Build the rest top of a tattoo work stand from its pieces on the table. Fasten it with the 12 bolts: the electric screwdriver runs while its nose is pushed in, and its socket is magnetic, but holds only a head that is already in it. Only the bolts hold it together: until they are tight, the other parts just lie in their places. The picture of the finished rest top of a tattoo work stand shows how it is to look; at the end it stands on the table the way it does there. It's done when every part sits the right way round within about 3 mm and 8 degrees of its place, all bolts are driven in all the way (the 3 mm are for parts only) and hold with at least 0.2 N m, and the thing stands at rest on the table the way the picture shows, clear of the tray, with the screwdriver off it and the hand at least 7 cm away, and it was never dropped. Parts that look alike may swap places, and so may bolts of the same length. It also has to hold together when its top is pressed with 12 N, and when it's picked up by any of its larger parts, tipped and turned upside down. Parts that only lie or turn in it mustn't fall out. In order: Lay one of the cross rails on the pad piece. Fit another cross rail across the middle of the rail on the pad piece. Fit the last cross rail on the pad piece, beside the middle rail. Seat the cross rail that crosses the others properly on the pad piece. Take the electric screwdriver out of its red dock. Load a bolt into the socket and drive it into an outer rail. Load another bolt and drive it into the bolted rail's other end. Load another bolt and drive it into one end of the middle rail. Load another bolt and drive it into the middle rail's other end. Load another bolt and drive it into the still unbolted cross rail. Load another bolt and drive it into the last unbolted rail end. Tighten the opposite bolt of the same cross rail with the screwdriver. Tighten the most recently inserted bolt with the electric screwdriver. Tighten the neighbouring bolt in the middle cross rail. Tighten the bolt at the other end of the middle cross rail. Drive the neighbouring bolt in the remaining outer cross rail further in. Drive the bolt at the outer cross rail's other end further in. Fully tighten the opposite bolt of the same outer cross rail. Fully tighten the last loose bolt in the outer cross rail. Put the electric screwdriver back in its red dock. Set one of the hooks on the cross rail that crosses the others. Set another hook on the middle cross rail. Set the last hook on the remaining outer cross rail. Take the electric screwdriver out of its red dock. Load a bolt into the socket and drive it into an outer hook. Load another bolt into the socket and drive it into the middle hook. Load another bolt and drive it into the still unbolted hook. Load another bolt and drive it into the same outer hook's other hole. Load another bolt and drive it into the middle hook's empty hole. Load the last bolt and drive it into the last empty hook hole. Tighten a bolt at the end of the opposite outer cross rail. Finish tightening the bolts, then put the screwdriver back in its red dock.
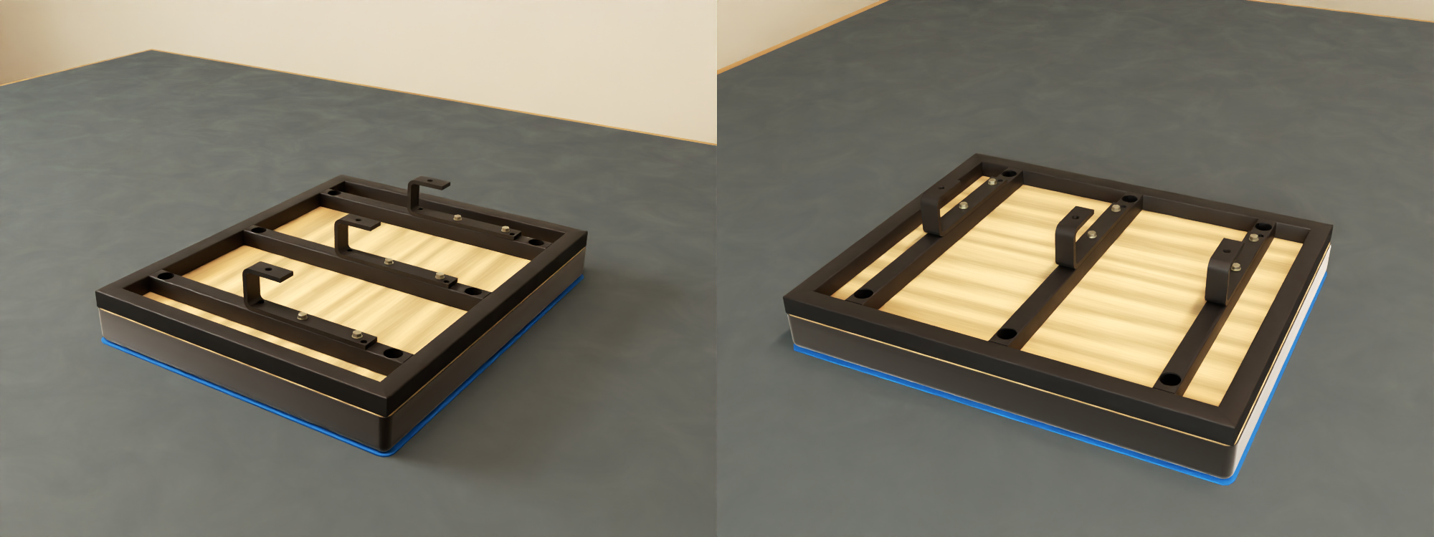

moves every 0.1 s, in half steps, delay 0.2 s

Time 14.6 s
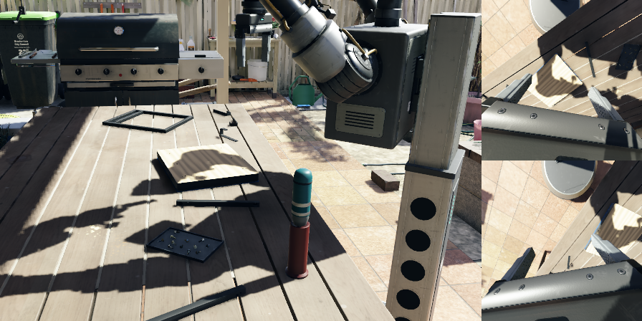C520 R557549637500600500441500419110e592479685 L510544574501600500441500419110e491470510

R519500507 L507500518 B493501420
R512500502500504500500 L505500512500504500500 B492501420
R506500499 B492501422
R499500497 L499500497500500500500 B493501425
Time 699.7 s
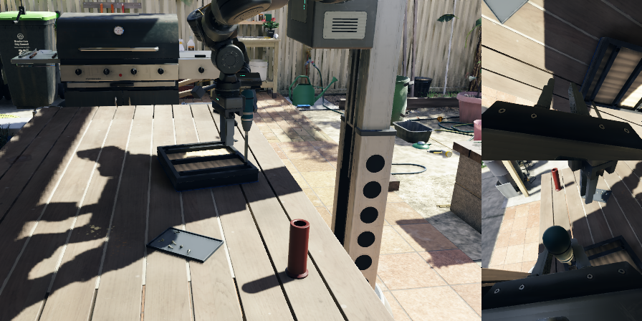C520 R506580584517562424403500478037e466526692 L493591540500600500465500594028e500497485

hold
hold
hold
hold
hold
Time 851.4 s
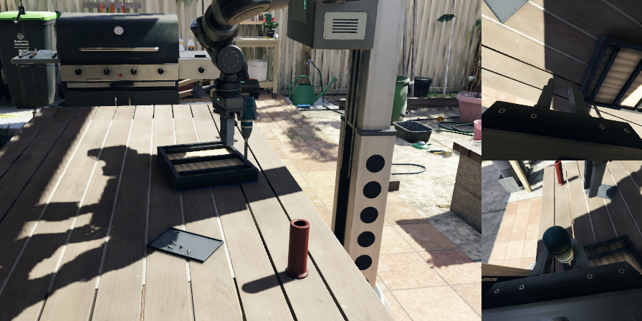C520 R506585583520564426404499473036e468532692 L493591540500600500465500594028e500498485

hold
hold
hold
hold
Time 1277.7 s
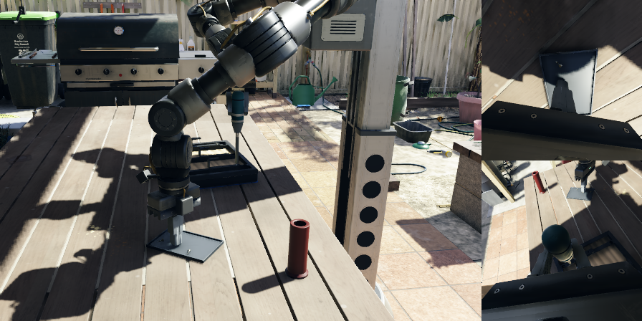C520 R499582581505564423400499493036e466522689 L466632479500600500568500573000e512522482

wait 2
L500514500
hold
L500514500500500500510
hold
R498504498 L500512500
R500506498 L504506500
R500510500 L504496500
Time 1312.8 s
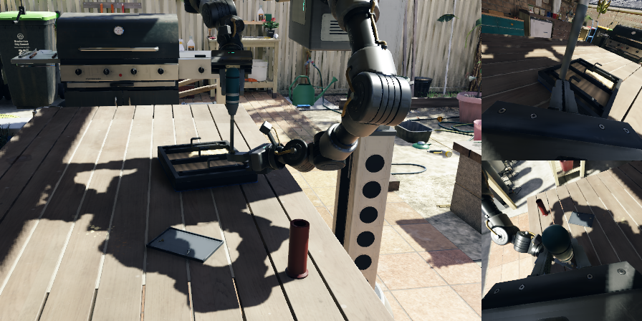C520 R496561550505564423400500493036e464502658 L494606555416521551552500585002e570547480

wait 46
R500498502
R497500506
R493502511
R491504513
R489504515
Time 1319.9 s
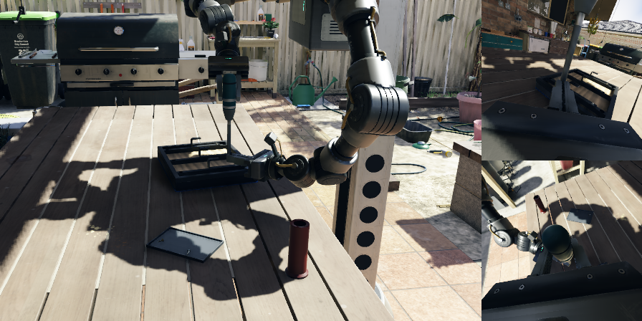C520 R494564552506564424400500493036e464504661 L493606555415503553553500585002e572554486

L500498500500500502500
hold
hold
hold
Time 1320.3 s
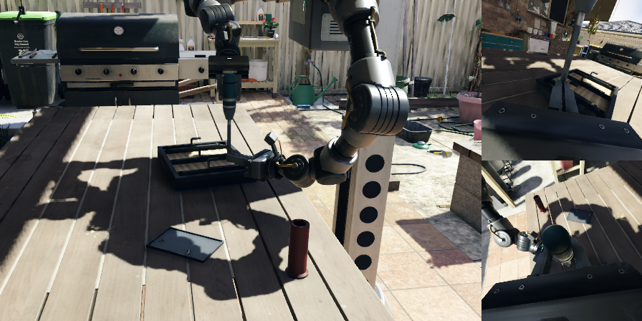C520 R494564552505565424400500493036e464504661 L493606555415502552552500585002e572554486

R500496502
R500492502
R500492500
hold
hold
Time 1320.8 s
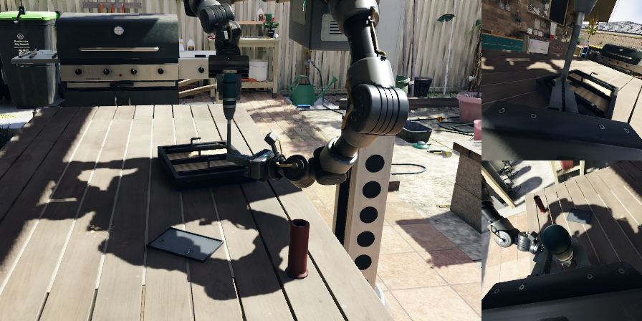C520 R494564553505564424400500493036e464504661 L493606555415502553553500585002e572554486

hold
hold
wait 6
R502498502 L502502502500500498515
L502502502500500498511
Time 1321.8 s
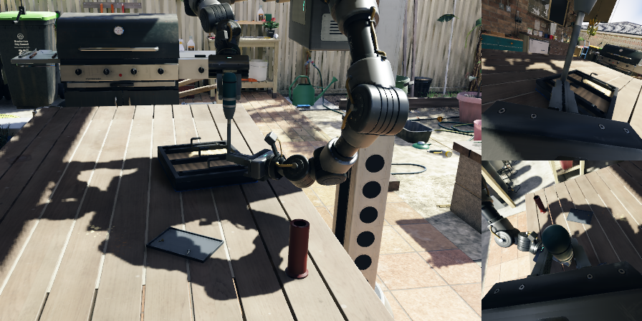C520 R494564552505565424400500493036e464504661 L493606555415501552552500585002e572554486

hold
R500500502 L500500500
hold
L504500498
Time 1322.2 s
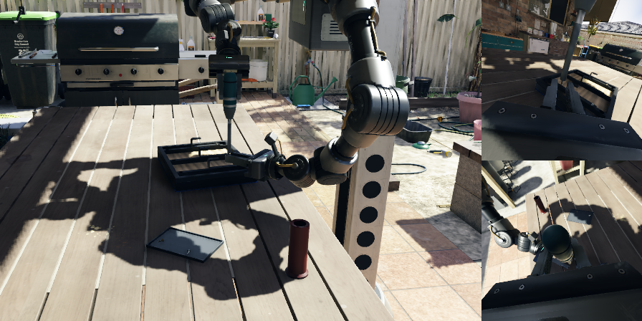C520 R494564552505564424400500493036e464504661 L493606555415502552552499585013e572554486

L512500495
R500496502 L519500486502500496500
R500490502 L522498478507500491500
R497488510 L515500468518498478500
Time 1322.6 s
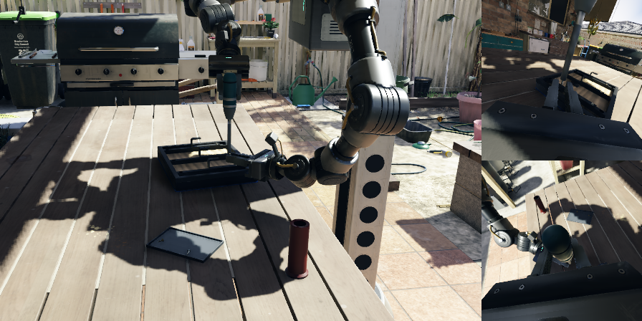C520 R494564552505564424400500493036e464504661 L494606555415502552552499585013e573553485

R494488525 L504502461530494463500
R489490547e488486543 L488504457541490446500
R485494568 L475506454549488433500
R482502580 L467506453555484428500
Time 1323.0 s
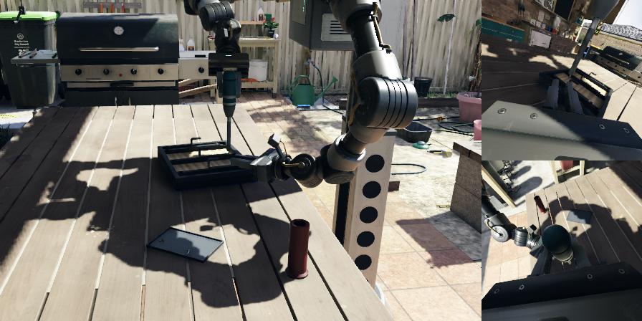C520 R493562555505564424400500493036e462502665 L497607548415510551548477585013e574547479

R480508584 L467506449557478428500
R485520574 L467506449555472428500e473440469
R490532557 L467508449553466428503
R495544533 L467508449551462428500
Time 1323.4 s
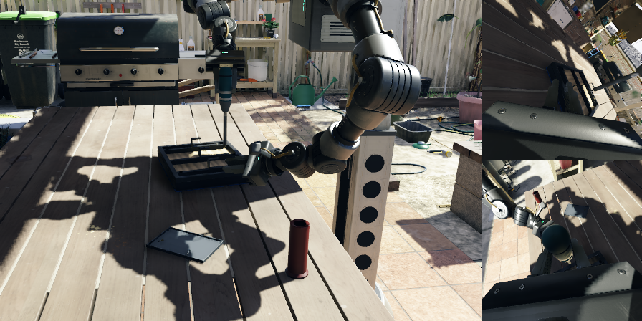C520 R490563571505564424400500493036e461503681 L490608538419532549516431571013e570535471

R497554514 L471512449549458431500
R498550504 L470510447547454431497
R500542502 L471510449545448433500
R500528502 L469510449542444435500
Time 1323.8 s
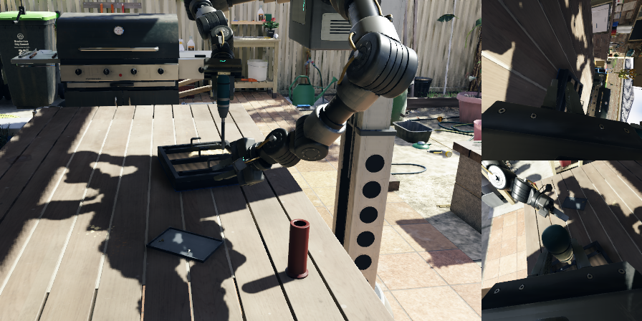C520 R489572576506564424400500493036e462511686 L484610528427553543463416541016e565526467

R500516502 L471512449538440436500
L469512449536438438500
R500500500 L469512449532434440500
L469514449530430443500
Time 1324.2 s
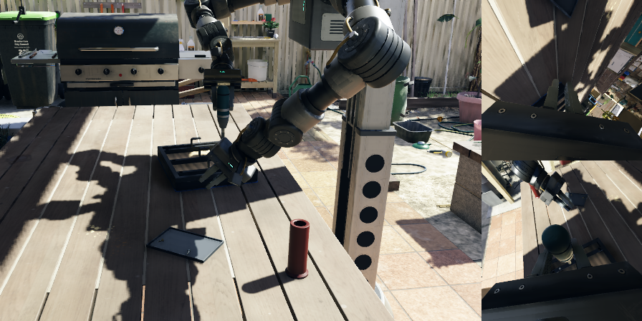C520 R488578577505564424400500493036e463515687 L478612518440572535422437496013e559522466

L473514449526426443503
L472514447523422445500
L472514447517420448500
L472516447513418450500
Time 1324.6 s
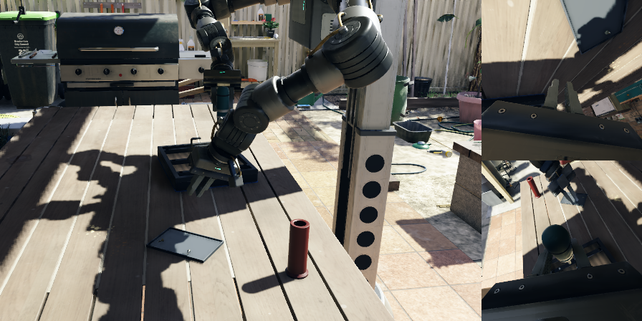C520 R488578576505564424400500493036e463515687 L473615509453584527417469453013e553523467

L472516447509416453497e424522528
Re498494498 L472518447506414457500
L473518449500414460500
L473518452496416462500
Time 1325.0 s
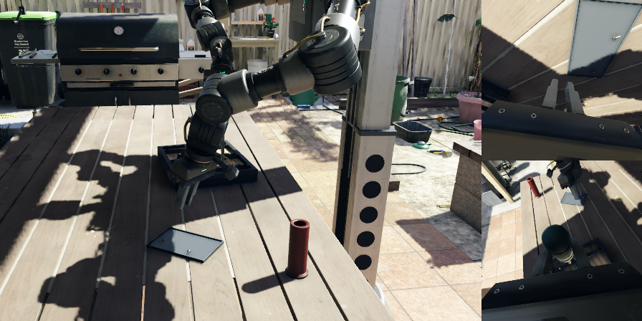C520 R488578576505564424400500493036e463515687 L466618497474596514457502410016e537529473

L473518456495422466500
L480520464493434473500
L487522473492450481500
L492520483493470489503
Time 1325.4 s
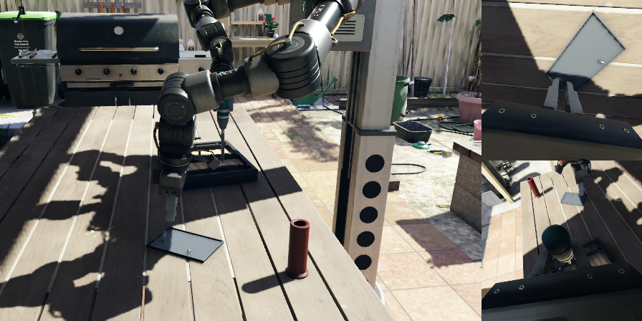C520 R488578576505564424400500493036e463514686 L461621488491599504506505400013e525532480

L497516492
L500508496498496498497
L502504500
hold
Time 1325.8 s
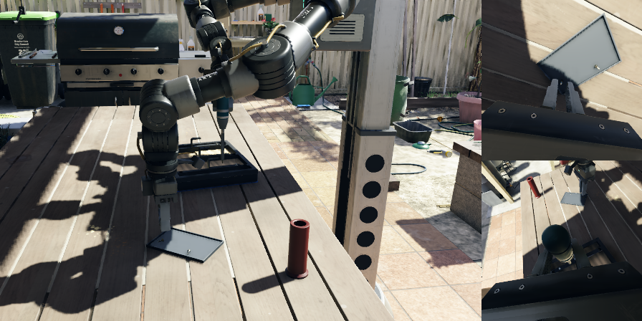C520 R488578576505564424400500493036e463514686 L459625484500600500530500405016e515534486

hold
hold
hold
hold
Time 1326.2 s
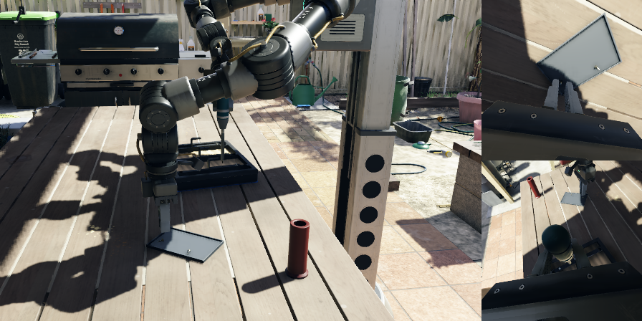C520 R488578576505564424400500493036e463514686 L459625484500600499530499405013e515534486

L500500500500500502503
hold
hold
L500498502500502500497
hold
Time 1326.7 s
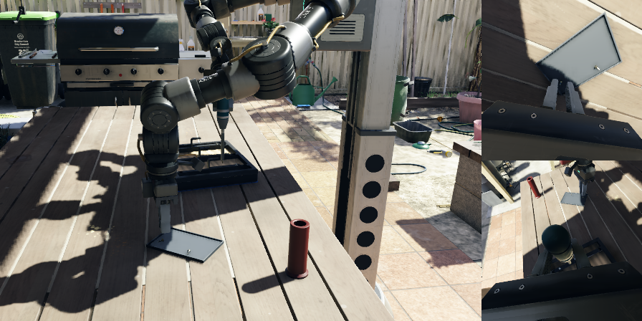C520 R488578576505564424400500493036e463514686 L459625484500600499530500405016e516534486

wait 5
L500500500500500500503
hold
hold
L502498502500500500497
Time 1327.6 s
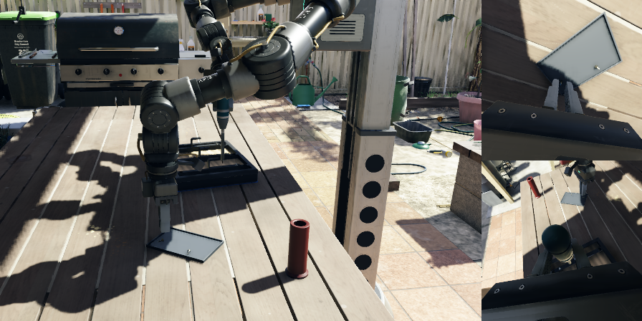C520 R488578576505564424400500493036e463514686 L459625484500600499530500405013e516534486

hold
hold
L500500500
hold
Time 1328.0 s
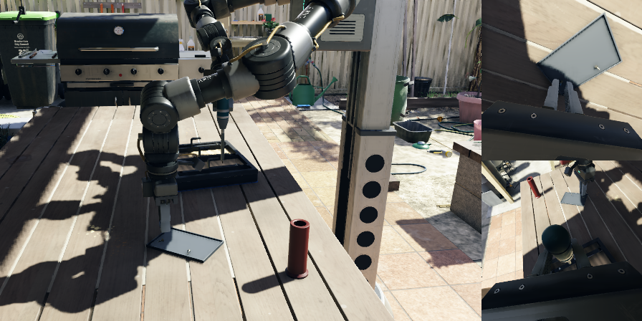C520 R488578576505564424400500493036e463514686 L460625484500600500530500404013e516534486

hold
L500498500500500500503
hold
hold
L500500500500500500497
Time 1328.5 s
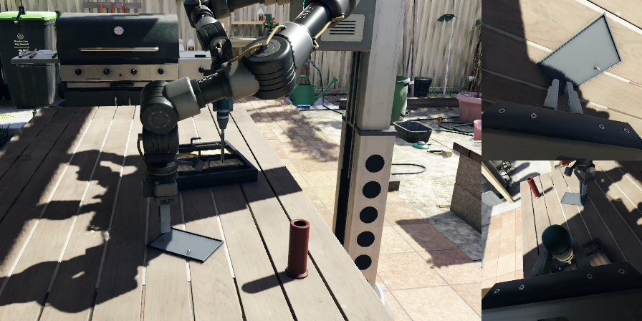C520 R488578576505564424400500493036e463514686 L459625484500600500530500405013e516534486

hold
hold
hold
hold
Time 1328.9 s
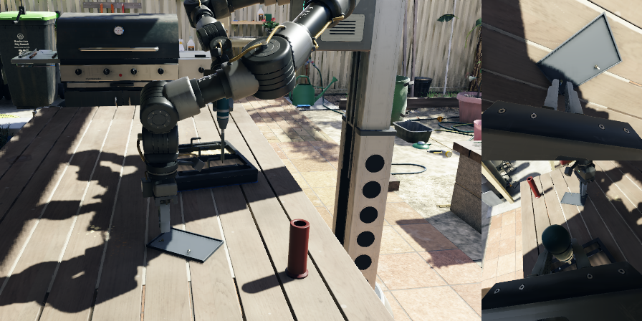C520 R488578576505564424400500493036e463514686 L459625484500600500530500405013e515534486

hold
hold
L502500502500500500503
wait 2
L500498500500500500497
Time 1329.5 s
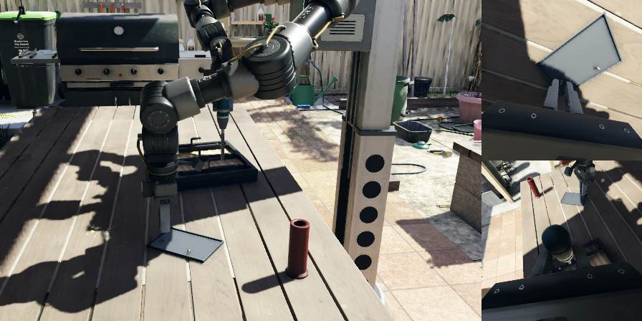C520 R488578576505564424400500493036e463514686 L460625484500600500530500404013e516534486

hold
hold
hold
hold
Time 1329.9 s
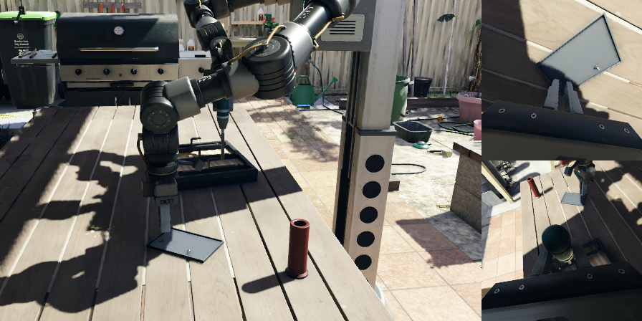C520 R488578576505564424400500493036e463514686 L460625484500600500530500404012e516534486

hold
hold
hold
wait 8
R500502502 L500502500
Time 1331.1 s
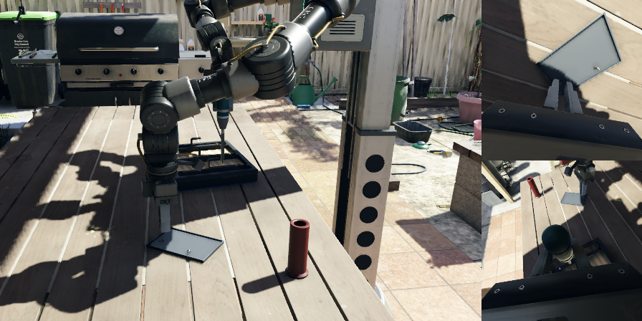C520 R488578576505564424400500493036e463514686 L460625484500600500530500404012e516534486

R500508502 L502510500
R502512502 L502520500
R502510502 L504528500500498500500
R500508502 L502528500
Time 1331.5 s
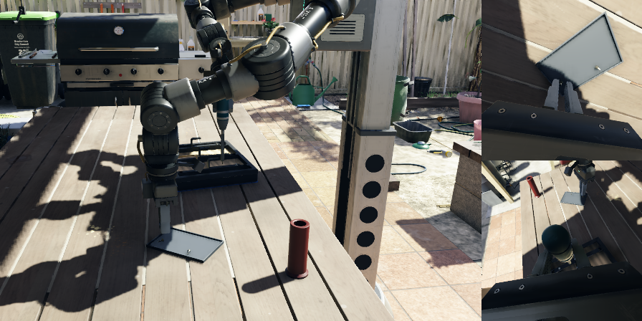C520 R488579577505564424400500493036e463515687 L460627484500600500530500404012e515534487

R500506502 L502522500
R500504500 L500514500
L502508500
hold
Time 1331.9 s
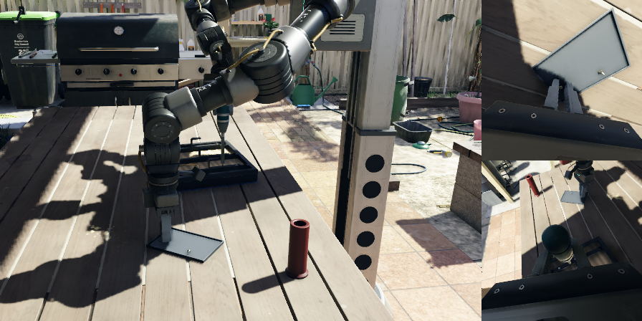C520 R488581577505564424400500493036e464517687 L460632484500600500531500405012e514537489

hold
L500500500500500500497
hold
L500500502500500500508
L500498502500500500497
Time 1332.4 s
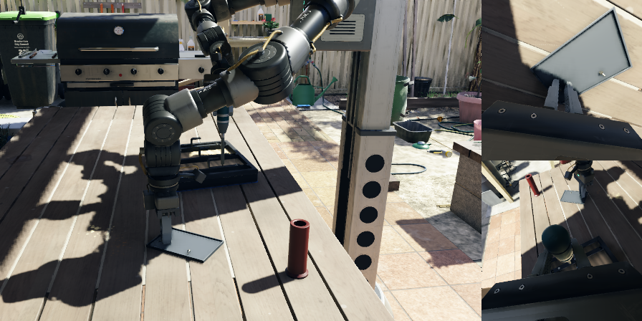C520 R488581577505564424400500493036e464517687 L460633484500600500530500405009e514537489

L500498500500500500497
hold
hold
hold
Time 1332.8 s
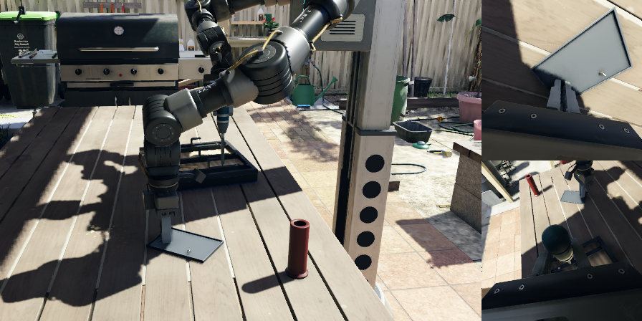C520 R488581577505564424400500493036e464517687 L460632484500600500530500405006e514537489

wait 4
L502500500
L504500500
L508500499
L512498497
L516498496
L516500496
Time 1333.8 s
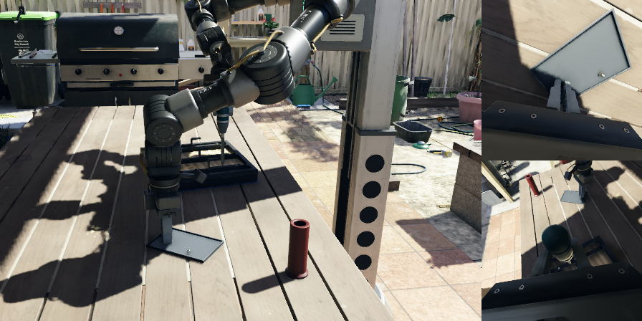C520 R488581577505564424400500493036e464517687 L461632484500600500530500405006e516537488

L512500499500500500505
hold
hold
hold
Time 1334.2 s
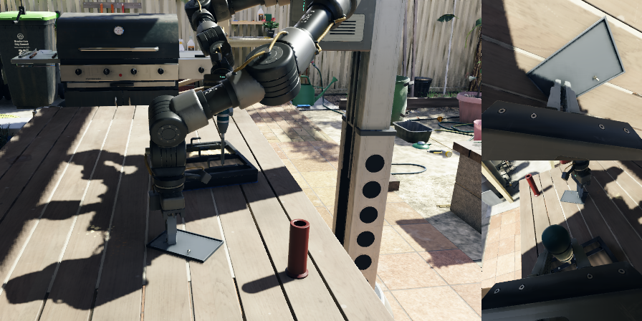C520 R488581577505564424400500493036e464517687 L463632483500600500531500405010e518537487

hold
L496500498
L492500497
L483500496
R500498502 L479498494
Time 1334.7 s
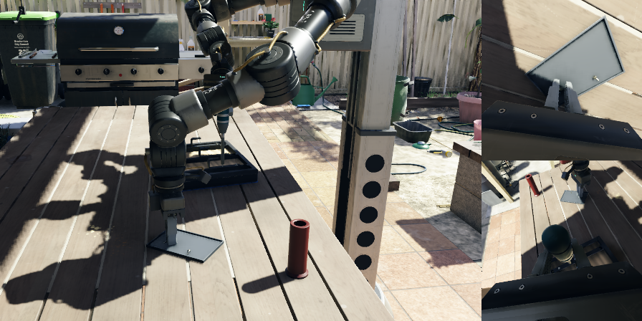C520 R488581577505564424400500493036e464517687 L463633483500600500530500405011e518537487

L479500494
L483502494
L490502497
L496502500
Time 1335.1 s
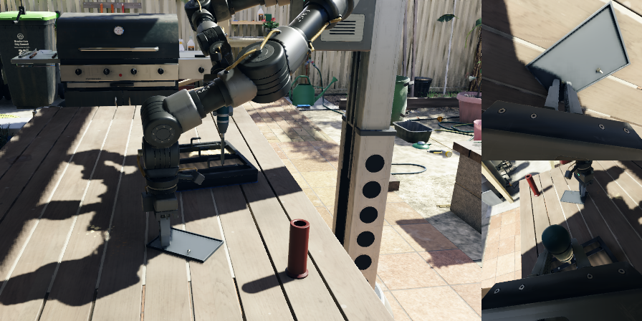C520 R488581577505564424400500493036e464517687 L459633481500600500531500405011e512536490

hold
L500502500500500500497
hold
hold
hold
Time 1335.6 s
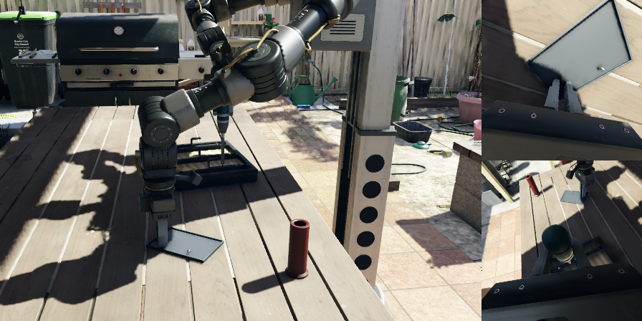C520 R489581577505564424400500493036e464517687 L458633481500600500531500405011e511536491

L502502500500500500497
hold
hold
hold
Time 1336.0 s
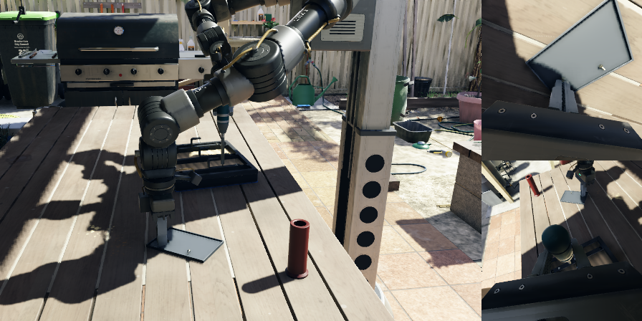C520 R488581577505564423400500493036e464517687 L458633481500600500530500405002e511536491

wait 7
R500502500 L502496500
R500506500 L502486500
R502508500 L502470502500502500500
R502508502 L503458506500508502500
R502512502 L508456515503524508500
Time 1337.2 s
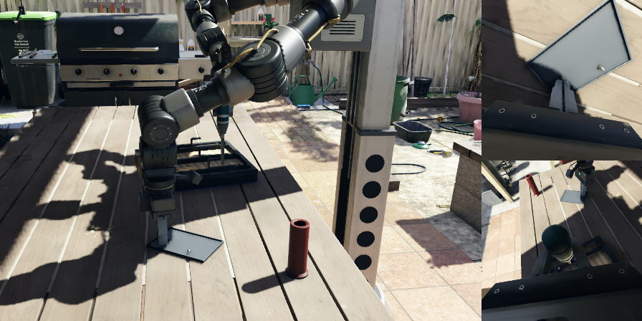C520 R488582577505564424400500493036e464518687 L458632481500600500530500405002e512536490

R500514502 L513462525505540514500
R500512500 L518474538506560519500
L521482548507576525500e573484450
L524488558505588532500
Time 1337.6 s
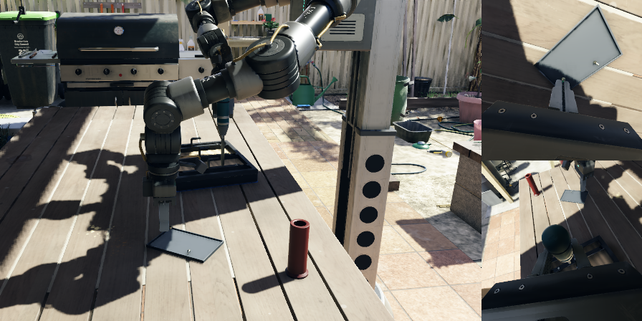C520 R489583577505564423400500493036e465519687 L460623485494600502512503401002e522533481

L526488560501590534500
R500510500 L526490562498590538500
L526490562494590541500
L526488562488588543500
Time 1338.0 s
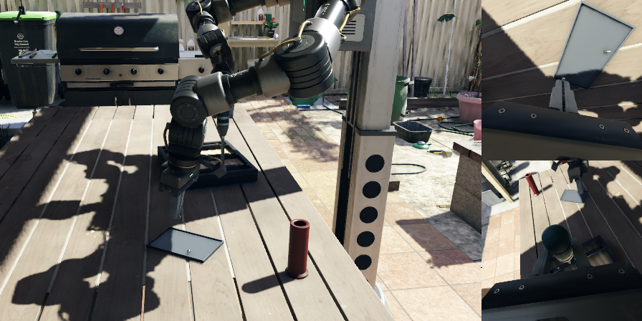C520 R489583577505564423400499493036e465519687 L465621496477597512454500411002e537529473

L526488560485586546500
L526488560481582548500
L526488560477580551500
L526488560473578555500
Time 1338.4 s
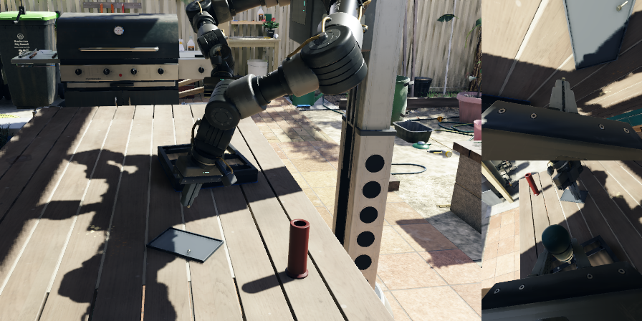C520 R488583577505564423400500493036e465519687 L470618508461589523416475452002e548526469

L526486558469576555500
L528486557466572558500
R500508500 L526484558464568560500
L528486559460564560500
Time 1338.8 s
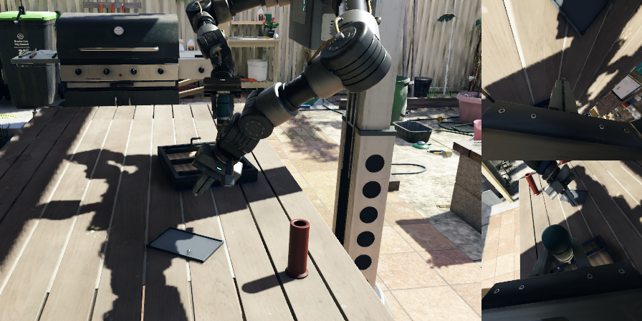C520 R489583577505564423400500493036e465519687 L476616520445577532420440506002e557526467

L528486559456562563500e521522510
R500498500 L528486557454558565500
R500490502 L528486557453554567500
L530488557449550568500
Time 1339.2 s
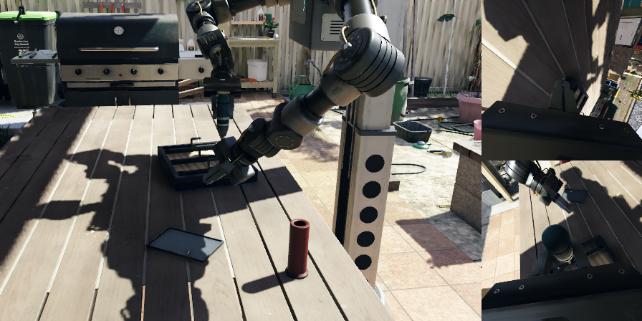C520 R489583577505564423400499493036e465519687 L481613532432562540463424553002e561529469

L530486559447544570500
R500500500 L532484561445540572500
L530484559443536570500
L530486553444530566500
